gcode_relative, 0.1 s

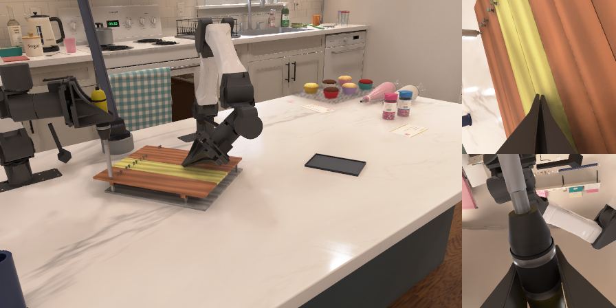R 293 -118 957, 34 94 2, -94 34 -1, 32. L 353 45 814, -20 -76 -62, 16 60 -78, 2. Camera 1176 -420 1209, -75 55 -37, 60 80 -3

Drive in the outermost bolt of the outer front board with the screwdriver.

T1 G91 G1 X1.1 Y0.1 Z0.1 A0.0 B0.0 C0.0 S21.6
